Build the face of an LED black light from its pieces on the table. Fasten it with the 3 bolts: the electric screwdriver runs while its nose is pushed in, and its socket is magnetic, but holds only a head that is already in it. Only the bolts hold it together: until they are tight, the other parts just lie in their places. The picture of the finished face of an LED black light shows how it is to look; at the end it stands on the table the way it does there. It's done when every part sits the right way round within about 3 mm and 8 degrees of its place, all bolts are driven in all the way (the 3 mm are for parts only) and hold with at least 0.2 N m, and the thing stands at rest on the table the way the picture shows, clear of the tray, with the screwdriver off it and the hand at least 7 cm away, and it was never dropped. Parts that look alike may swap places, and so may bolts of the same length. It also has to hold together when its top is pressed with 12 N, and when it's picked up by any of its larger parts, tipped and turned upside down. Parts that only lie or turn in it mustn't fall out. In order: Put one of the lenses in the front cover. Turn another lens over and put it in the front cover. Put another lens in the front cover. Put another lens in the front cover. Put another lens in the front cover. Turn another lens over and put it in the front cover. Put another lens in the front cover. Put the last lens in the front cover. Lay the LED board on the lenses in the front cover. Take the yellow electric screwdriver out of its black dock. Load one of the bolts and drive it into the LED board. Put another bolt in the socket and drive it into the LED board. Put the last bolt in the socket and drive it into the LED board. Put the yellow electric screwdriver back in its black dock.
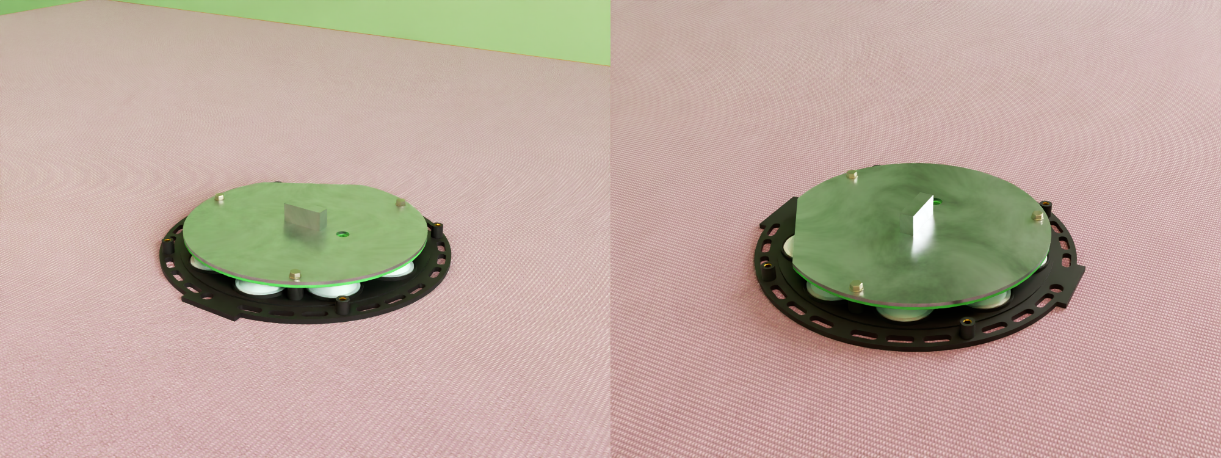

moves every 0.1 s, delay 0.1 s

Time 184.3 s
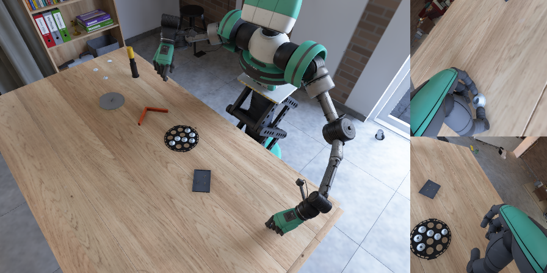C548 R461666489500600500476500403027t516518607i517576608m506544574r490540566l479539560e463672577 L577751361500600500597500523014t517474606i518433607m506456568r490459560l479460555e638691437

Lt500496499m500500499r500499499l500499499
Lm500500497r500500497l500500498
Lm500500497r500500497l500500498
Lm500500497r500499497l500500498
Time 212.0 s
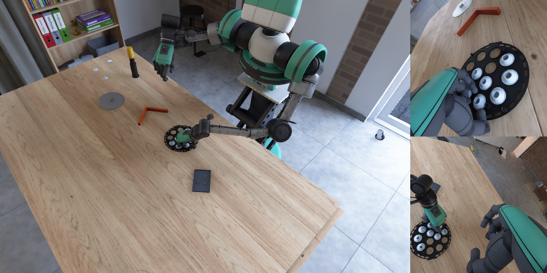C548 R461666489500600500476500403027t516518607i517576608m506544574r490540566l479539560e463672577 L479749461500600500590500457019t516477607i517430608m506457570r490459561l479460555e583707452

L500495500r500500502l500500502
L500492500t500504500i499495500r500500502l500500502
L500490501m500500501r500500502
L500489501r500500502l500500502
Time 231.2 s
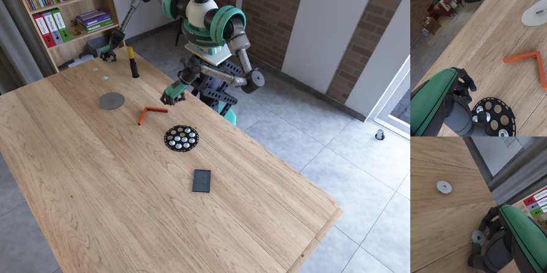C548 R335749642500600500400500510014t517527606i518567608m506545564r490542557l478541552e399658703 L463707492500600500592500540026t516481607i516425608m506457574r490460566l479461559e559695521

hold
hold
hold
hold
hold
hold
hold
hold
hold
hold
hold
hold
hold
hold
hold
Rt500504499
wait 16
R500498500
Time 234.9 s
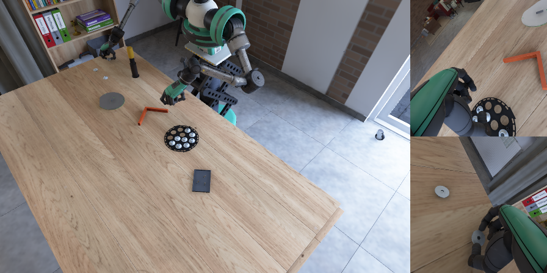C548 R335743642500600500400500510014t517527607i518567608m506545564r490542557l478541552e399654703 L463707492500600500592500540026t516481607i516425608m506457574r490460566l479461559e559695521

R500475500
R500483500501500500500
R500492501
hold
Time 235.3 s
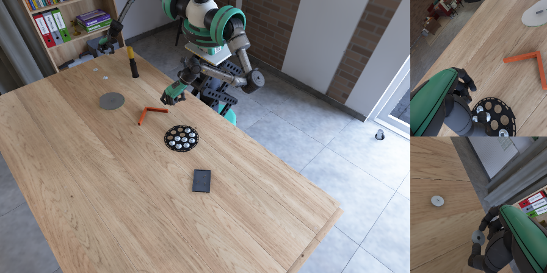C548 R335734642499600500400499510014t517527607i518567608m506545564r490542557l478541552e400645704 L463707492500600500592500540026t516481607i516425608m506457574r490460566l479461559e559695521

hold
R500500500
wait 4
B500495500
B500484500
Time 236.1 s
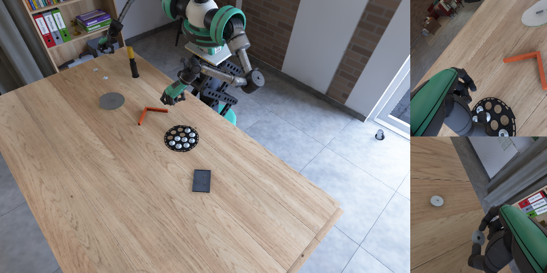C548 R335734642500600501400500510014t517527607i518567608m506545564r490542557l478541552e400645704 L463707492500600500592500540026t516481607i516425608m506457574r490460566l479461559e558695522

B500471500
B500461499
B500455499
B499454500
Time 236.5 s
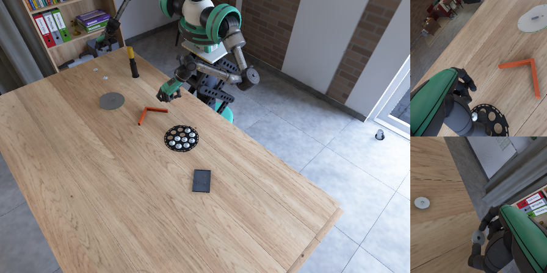C548 R328733650499600501400499510014t517527607i518567608m506545564r490542557l478541552e393645712 L456707500500600500592500540026t516481607i516425608m506457574r490460566l479461559e551695529

B499459500
B500467500
B500479500
Rt501504498
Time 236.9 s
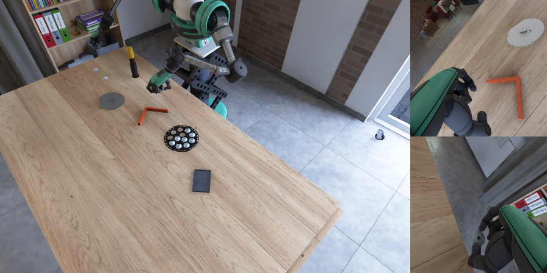C548 R315734664500600500400500510014t517527607i518567608m506545564r490542557l478541552e381645725 L443706513501600499592500540026t516481607i516425608m506457574r490460566l479461559e539695542

hold
hold
hold
Rt500504499
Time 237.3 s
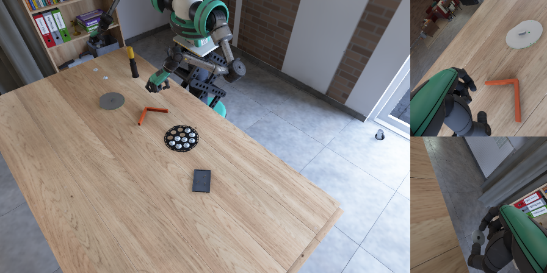C548 R314733664499600501400499510014t517527606i518567608m506545564r490542557l478541552e379645726 L442707514500600500592500540026t516481607i516425608m506457574r490460566l479461559e537694544

hold
hold
hold
hold
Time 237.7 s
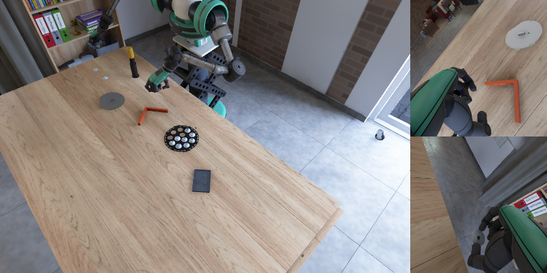C548 R314734665500600500400500510014t517527607i518567608m506545564r490542557l478541552e379645726 L442707514500600500592500540026t516481607i516425608m506457574r490460566l479461559e537695544

hold
hold
hold
hold
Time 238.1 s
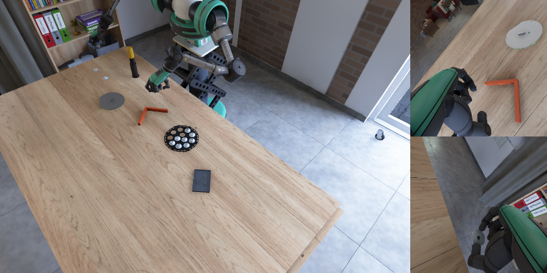C548 R314734665500600500400500510014t517527607i518567608m506545564r490542557l478541552e379645726 L442707514500600500592500540026t516481607i516425608m506457574r490460566l479461559e537695544

hold
hold
Ri500495498
hold
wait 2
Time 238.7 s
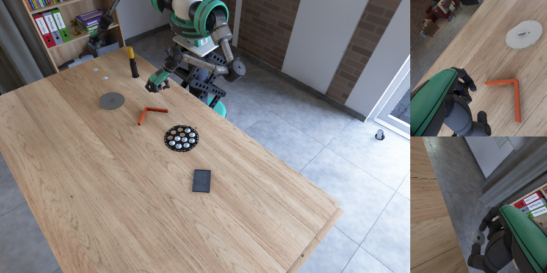C548 R314734665500600500400500510014t517527607i517567608m506545564r490542557l478541552e379645726 L442707514500600500592500540026t516481607i516425608m506457574r490460566l479461559e537695544

Ri501496498
hold
hold
hold
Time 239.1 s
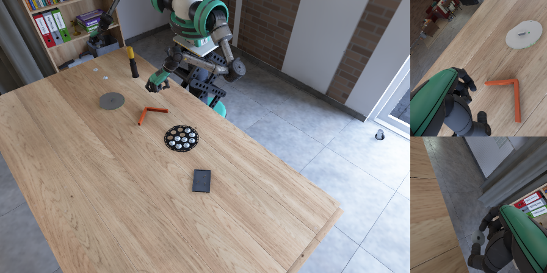C548 R314734665500600500400500510014t517526607i518566607m506545564r490542557l478541552e379645726 L442707514500600500592500540026t516481607i516425608m506457574r490460566l479461559e537695544

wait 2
B500495500
B500484500
B500471499
B500461499
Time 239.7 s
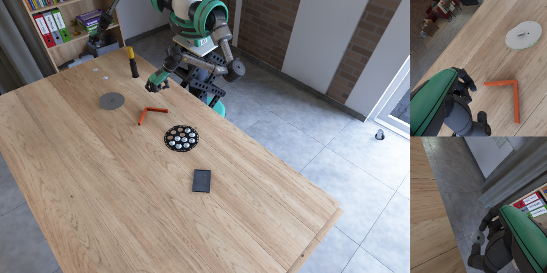C548 R313733666499600501400499510014t517526607i518566607m506545564r490542557l478541552e377645728 L441707515500600500592500540026t516481607i516425608m506457574r490460566l479461559e535695546

B500455499
B500454499
B500459499
B500468499
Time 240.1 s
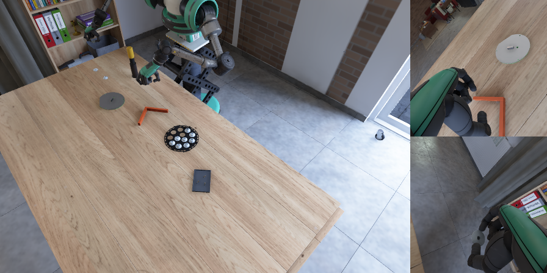C548 R299734681500600500401500510014t517526607i518566607m506545564r490542557l478541552e365645742 L426707530501600500592500540026t516481607i516425608m506457574r490460566l479461559e522695559

B500480499
Rt499504498
hold
hold
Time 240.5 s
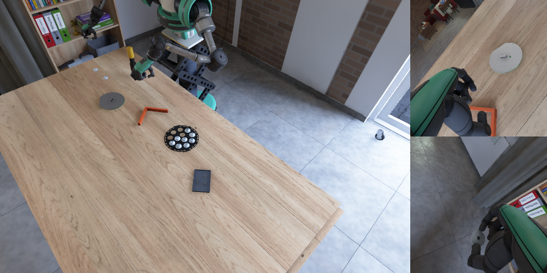C548 R293734688500600500401500510014t517527607i518567607m506545564r490542557l478541552e358645749 L419706537501600499592500539026t516481607i516425608m506457574r490460566l479461559e515694565

Rt500504498
hold
hold
hold
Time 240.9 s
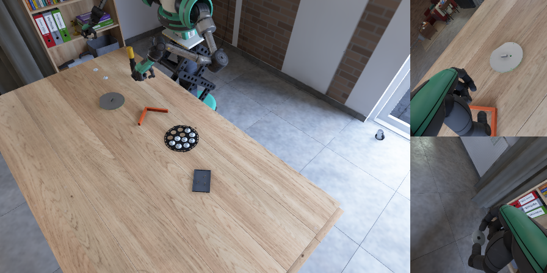C548 R293734688500600500401500511014t516527607i518567607m506545564r490542557l478541552e358645749 L420707537500600500592500539026t516481607i516425608m506457574r490460566l479461559e515695565

hold
hold
hold
hold
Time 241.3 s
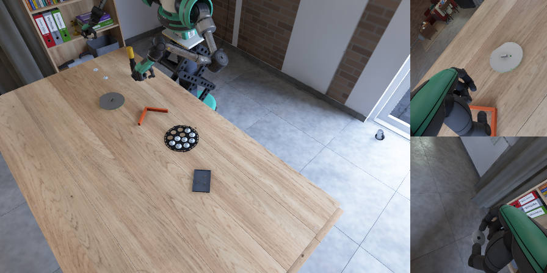C548 R293734688500600501401500510014t516527607i518567607m506545564r490542557l478541552e358645749 L420707536500600500592500539026t516481607i516425608m506457574r490460566l479461559e515695565

hold
hold
hold
hold
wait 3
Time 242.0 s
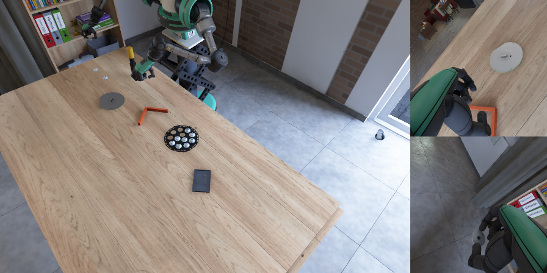C548 R293734688500600500401500511014t516527607i518567607m506545564r490542557l478541552e358645749 L420707537500600500592500539026t516481607i516425608m506457574r490460566l479461559e515695565

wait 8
R501498499 L499500501501500500500
R501494498499500500500 L497500503504499499500
R504491492497499500500 L494501505508497497500
R509492484493498499500 L491501507511496496500
R514493475489497498500 L488501509513495496500
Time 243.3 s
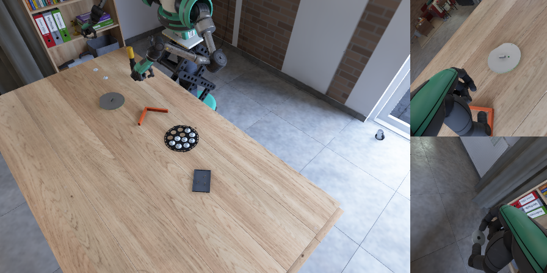C548 R294732686500600498401500510014t516527607i518567607m506545564r490542557l478541552e359643749 L418707538502600506591495541026t516481607i516425608m506457574r490460566l479461559e513695564

R518492467486496498500 L487502510515494496500
R521491462485495498500 L487502511516494495500
R521492459484495497500 L487502511517495495500
R522493459484495497500 L486502511517495495500
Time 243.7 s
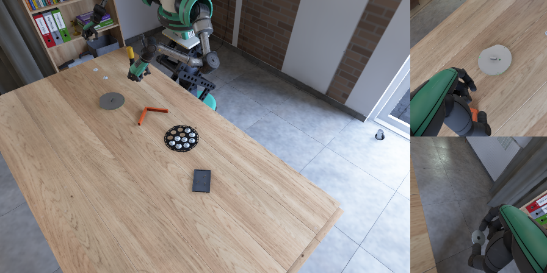C548 R303728670504597477400505503014t516527607i518567607m506545564r490542557l478541552e359643750 L412708544508595531586478546026t516481607i516425608m506457574r490460566l479461559e500697562

R524493461484495498500 L486502511516494495500
R525492462485496498500 L487503511516494495500
R526491463486496498500 L487503512516494495500e484497497
R526491464486496498500 L487503512516494495500
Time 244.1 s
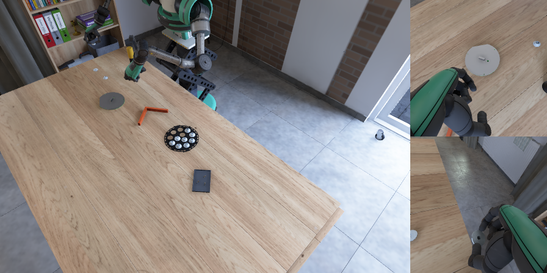C548 R314724652510589456400508495014t516527607i518567607m506545564r490542557l478541552e359647749 L407709549511583555580460545026t516481607i516425608m506457574r490460566l479461559e491697561

R525492468485495498500 L487503511516494495500e486497498
R524494470483495498500t501504499 L487503512517494495500e488495497
R525494468483495497500 L487503512516494495500
R526494467483495497500 L488503511516494495500e488501501
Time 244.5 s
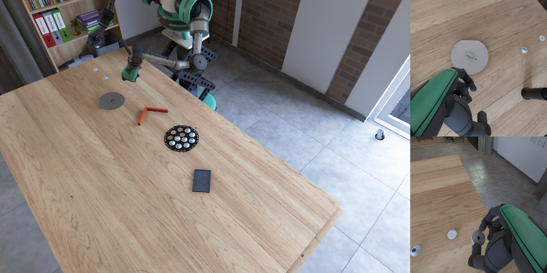C548 R324721639515579440401509487014t516527607i518567607m506545564r490542557l478541552e358651749 L401709555511568572573445541026t516481607i516425608m506457574r490460566l479461559e486696560

R527494467483495498500 L488504511516494495500
R526494469484495498500t500504498 L489504511516494495500
R524494472485496498500 L488503512516494495500
R519495477488497498500 L488504513517494495500e491501503
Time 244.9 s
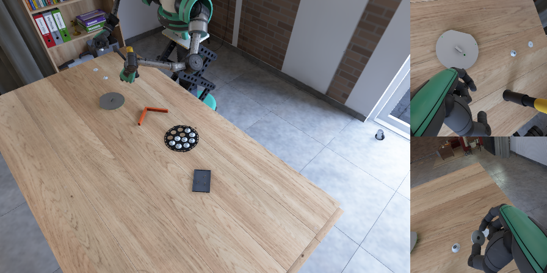C548 R337718623524559423403509476014t517527607i518567607m506545564r490542557l478541552e356664746 L395710561508545589564430530026t516481607i516425608m506457574r490460566l479461559e479698562

R513496483492497499500 L488504513517494495500
R507497490495498499500 L488504512516494495500
R503499496 L488504513516494495500
L488503513516494495500e493506506
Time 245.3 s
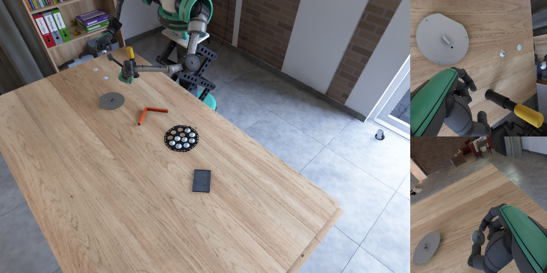C548 R342716616528550418404508472014t517527607i518567607m506545564r490542557l478541552e357670744 L390711566502521598557419516026t516481607i516425608m506457574r490460566l479461559e475699564

L489504513516494495500
L488505513516494495500
L488504513517494495500
L484505517516495495500
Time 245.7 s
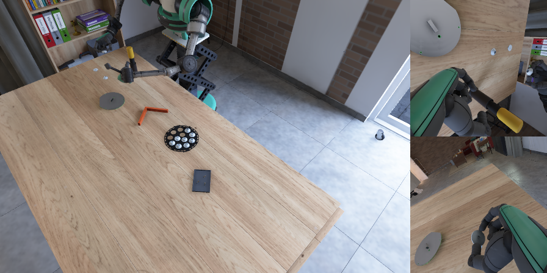C548 R342716616528550418404508472014t517527607i518567607m506545564r490542557l478541552e357670744 L384712572494497600550413500026t516481607i516425608m506457574r490460566l479461559e472703568

L476505525513495496500
L469506532512495497500
L466506535511496497500
L466506536511496496500e481504516
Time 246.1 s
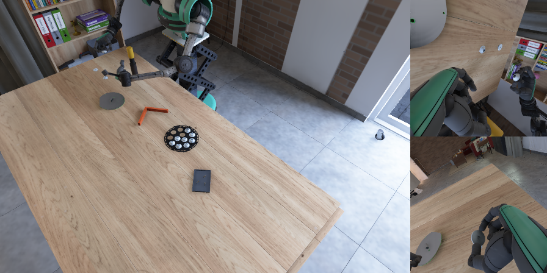C548 R342716616528550418404508472014t517527607i518567607m506545564r490542557l478541552e357670744 L374714581487479597546412487026t516481607i516425608m506457574r490460566l479461559e467706573

L466506536511496496500e483501513
L466507536511495496500
L467507537511495496500
L469507537510496497500
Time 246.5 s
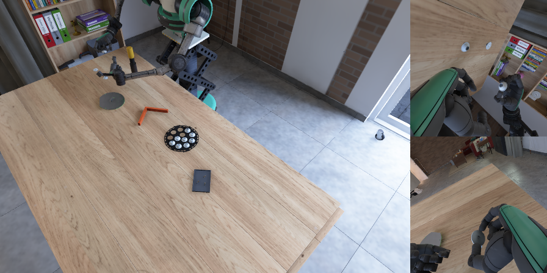C548 R342716616528550418404508472014t517527607i518567607m506545564r490542557l478541552e357670744 L359716597480464591542413474026t516481607i516425608m506457574r490460566l479461559e458707580

L471506534509496497500
L476504527507497497500
L484502518505498498500e490496506
Ri500496499 L491501510503498499500
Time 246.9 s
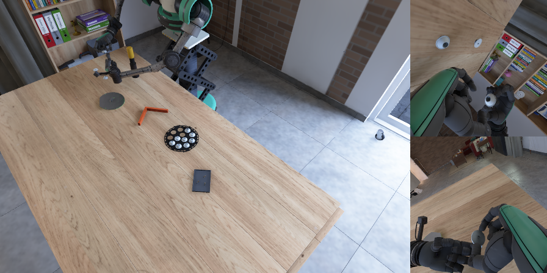C548 R342716616528550418404508472014t517527607i518567607m506545564r490542557l478541552e357670744 L345718612474451583540416463026t516481607i516425608m506457574r490460566l479461559e448706590

hold
L500500501
hold
hold
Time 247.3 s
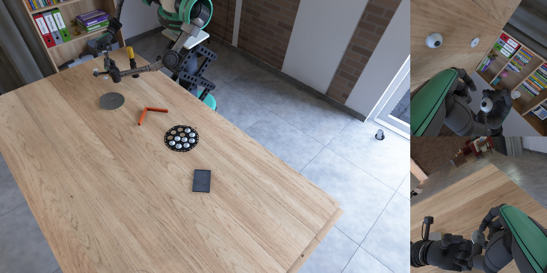C548 R342716616528550418404508472014t517527606i517567608m506545564r490542557l478541552e357670744 L343718613472450582540416463026t516481607i516425608m506457574r490460566l479461559e448706590

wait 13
Ri501495498
hold
hold
hold
hold
L499498501501500500500
L498495505503499501500e500499500
L497493509505499501500i500501500
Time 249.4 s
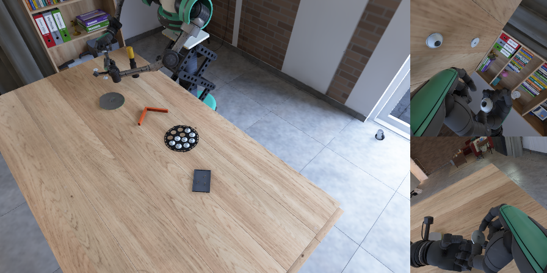C548 R342716616528550418404508472014t517527606i517567608m506545564r490542557l478541552e357670744 L343718614472449581540417462026t516481607i516425608m506457574r490460566l479461559e448706590

L497494509505499501500
L498494509504500501500e500502501
L498494507t500497499i500503499r500500499
Rt499503499 L498496505t500494499i501505499m500500497r500500497l500500497e502500497
